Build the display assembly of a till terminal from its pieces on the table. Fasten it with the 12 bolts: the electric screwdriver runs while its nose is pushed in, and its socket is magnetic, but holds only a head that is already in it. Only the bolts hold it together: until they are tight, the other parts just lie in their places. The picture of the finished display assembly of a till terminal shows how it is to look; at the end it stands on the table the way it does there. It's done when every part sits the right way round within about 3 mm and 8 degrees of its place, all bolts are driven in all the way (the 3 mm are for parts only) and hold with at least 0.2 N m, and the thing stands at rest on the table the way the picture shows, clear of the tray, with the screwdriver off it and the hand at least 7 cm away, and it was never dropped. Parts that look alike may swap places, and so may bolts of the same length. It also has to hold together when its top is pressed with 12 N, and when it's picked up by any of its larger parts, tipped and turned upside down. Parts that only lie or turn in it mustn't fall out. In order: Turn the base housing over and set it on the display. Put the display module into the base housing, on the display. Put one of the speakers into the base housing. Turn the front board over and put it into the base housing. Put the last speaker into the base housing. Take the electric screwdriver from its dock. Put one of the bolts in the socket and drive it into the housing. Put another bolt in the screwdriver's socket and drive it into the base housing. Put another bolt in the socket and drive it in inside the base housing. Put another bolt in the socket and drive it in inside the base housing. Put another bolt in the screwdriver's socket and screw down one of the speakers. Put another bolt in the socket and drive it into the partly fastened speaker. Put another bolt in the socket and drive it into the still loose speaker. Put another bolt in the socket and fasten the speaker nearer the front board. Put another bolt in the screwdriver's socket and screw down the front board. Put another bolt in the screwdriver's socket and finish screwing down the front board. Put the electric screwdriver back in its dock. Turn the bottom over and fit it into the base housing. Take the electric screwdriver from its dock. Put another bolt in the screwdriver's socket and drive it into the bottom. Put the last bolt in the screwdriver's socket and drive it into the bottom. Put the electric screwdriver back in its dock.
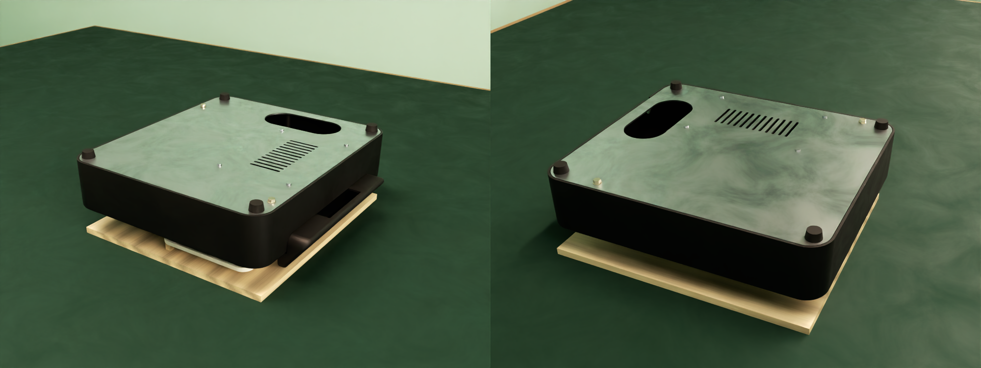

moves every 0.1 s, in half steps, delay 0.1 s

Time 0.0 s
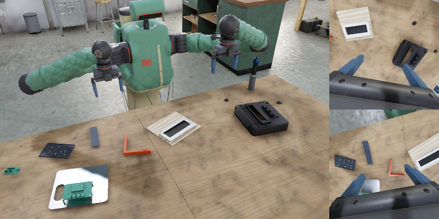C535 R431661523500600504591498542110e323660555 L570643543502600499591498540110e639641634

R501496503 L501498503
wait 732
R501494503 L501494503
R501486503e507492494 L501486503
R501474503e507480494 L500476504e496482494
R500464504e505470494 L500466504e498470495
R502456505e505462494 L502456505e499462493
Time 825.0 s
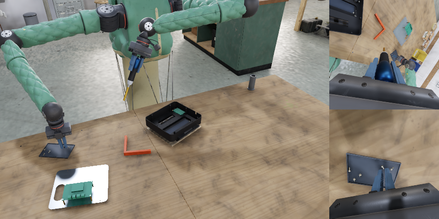C535 R370723497501600503594498534007e297614586 L462641539463584461438446443034e601578595

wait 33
R501500503
R501506503500502500500
R499510502
R500510500
R501504503
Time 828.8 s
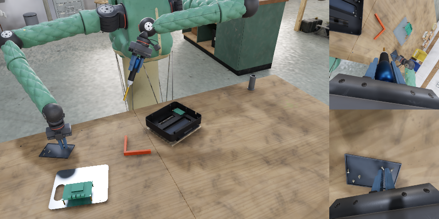C535 R370725497501600503594498533007e298615586 L462641539463584461438446443034e601578595

R501500503
hold
R501498503500500500493
hold
hold
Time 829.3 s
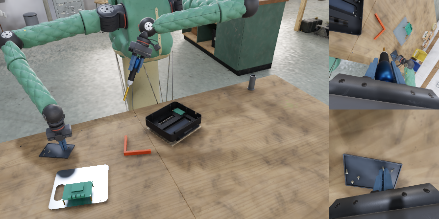C535 R370726496501600503594498533002e298615585 L462641539463584461438446443034e601578595

hold
hold
hold
hold
hold
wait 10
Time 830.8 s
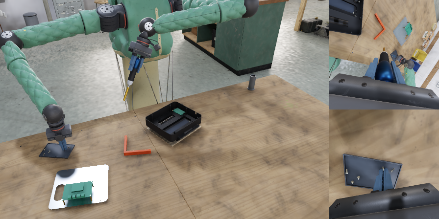C535 R370726496501600503594498533002e298615586 L462641539463584461438446443034e601578595

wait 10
R501484503
R503464503501502498500
R516444508504508495500
R536434512510516492500
R562444518519528487500e518498471
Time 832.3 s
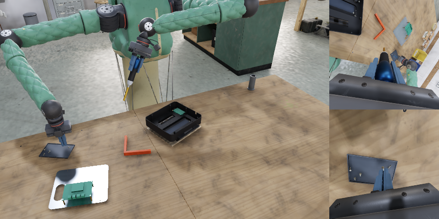C535 R373716498505600507596494527002e297613587 L462641539463584461438446443034e602578595

R584460523525538483500
R596472525532544484500
R594480526534544485500
R597478525535544485500e538518447
R597478523539542487500
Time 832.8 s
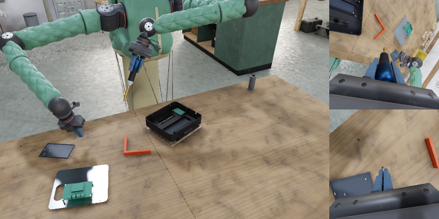C535 R398709504526592529596478483002e303615577 L462641539463584461438446443034e601578595

R599476524540540490500
R597478527541540492500
R594478526542538495500 L494508499
R595476524544534496500e548522447 L484526491
R587474522541530497500 L476542485
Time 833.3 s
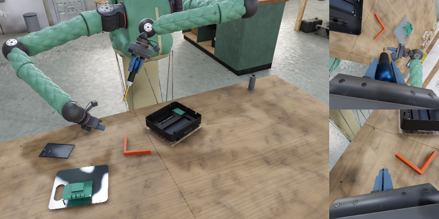C535 R425703511546574550581489442002e314620565 L460644538463584461438446443034e599580593

R576468522534524498500 L473552483
R553468522522516499500 L476548485
R529468518511508501500 L481536489e472528478
R515474516 L487524494
R508482512 L492510498
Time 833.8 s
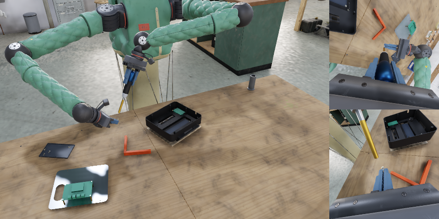C535 R438696515553564556572501431002e317621561 L454657533463584461438446443034e593587588

L497502501
hold
L501496503
hold
hold
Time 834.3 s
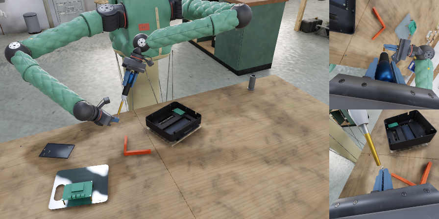C535 R438695516553563556572501431002e317621561 L454658533463584461438446443034e592588587

hold
hold
R501496503
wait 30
R497494505
R492492507497500503500
R494490508
R498486508497500501500
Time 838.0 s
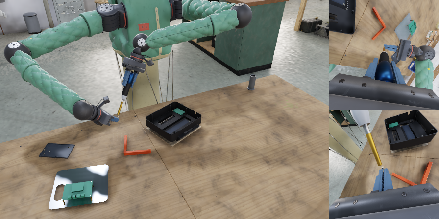C535 R437695516553564556572501431002e316621562 L454658533463584461438446443034e592588587

R504486506
R504488506
R504492506
hold
hold
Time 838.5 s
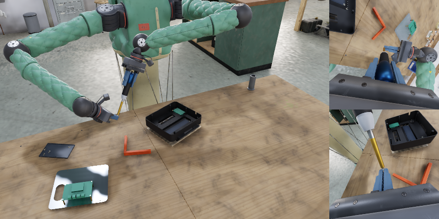C535 R438693517552565555572500431002e315620563 L454658533463584461438446443034e592588587

R499494502
R502494501
hold
R503496503
R502496505
L501496503495510496500
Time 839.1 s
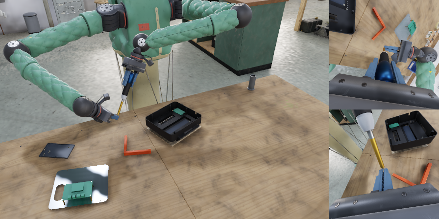C535 R438692517552565555572500431002e315620563 L454657533463584460438446443034e592588587

R501494503 L501496503490524489500
L501496503484538482500
R501494503 L501498503480546477500e486476498
Re510502489 L501498503478552477500
L501496503479554475500
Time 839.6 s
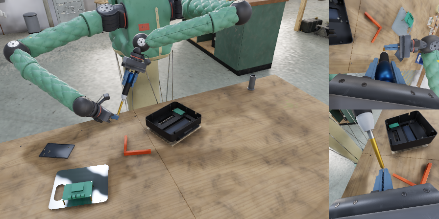C535 R438693517552565555572500431002e315620563 L453657533463584461417451473034e591581588

L503496503477554474500e484472497
L503498503477554474500
L501498503480550477500e482476496
L501498503480548477500
L501498503483542479500
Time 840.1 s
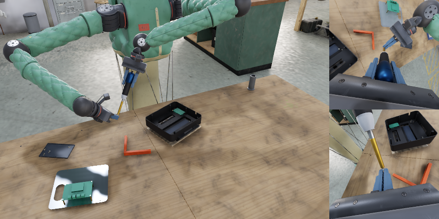C535 R438692517552565555572500431002e315619563 L453657532463585462407470523034e589573589

L500498504488532483500
L500496504492518490500e486492496
hold
L503494503500502500500
hold
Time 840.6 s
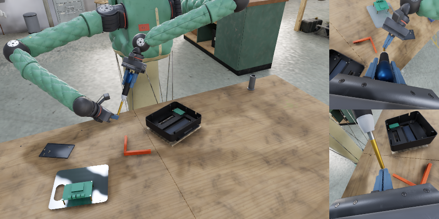C535 R438692517552565555572500431001e315619563 L453657532465585462413486548034e587569589

hold
hold
L500496504
hold
hold
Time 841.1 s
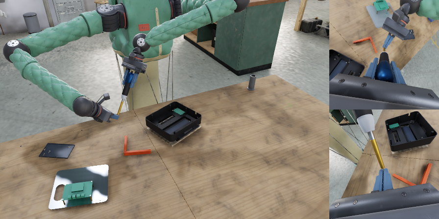C535 R438692517552565555572500431001e315619563 L453657532464585462414485548034e587569589

hold
hold
hold
hold
hold
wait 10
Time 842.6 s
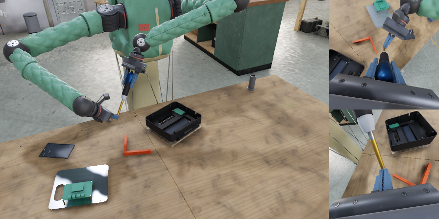C535 R438692517552565555572500431001e315619563 L453657532464585462414485548034e587569589

hold
hold
hold
hold
hold
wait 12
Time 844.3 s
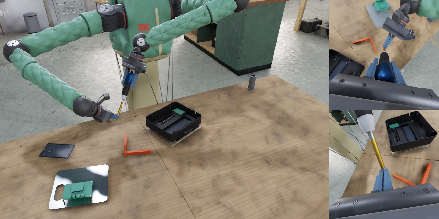C535 R438692517552565555572500431001e315619563 L453657532464585462414485548034e587569589

hold
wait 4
R501498503500500500514
R501498503500500500508
hold
R501496503
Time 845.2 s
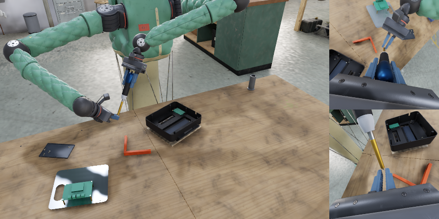C535 R438692517552565555572500431015e315619563 L453657532464586462414485548034e587569589

hold
L509484509500500500500
L523470517501500498500
L550468516504500495500e529480522
L576476511510500492500
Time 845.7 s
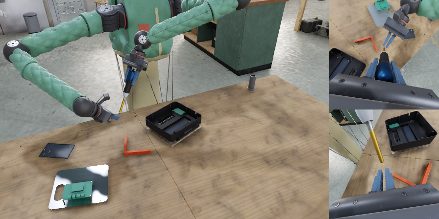C535 R438692517552565555572500431008e315619563 L456654534466586463413486548034e589567591

L596488507514500489500
L602496503515500487500e549500536
L603498501515500487500
L601498500515500487500e543504531
L598498501513500486500
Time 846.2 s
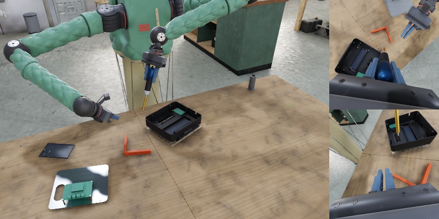C535 R438692517552565555572500431008e315620563 L482652535475594476412489546034e603563602

L600498502513500486500
L602498503515500487500
L604496504516500485500e529504527
L603498501516500485500
L601498500515500487500
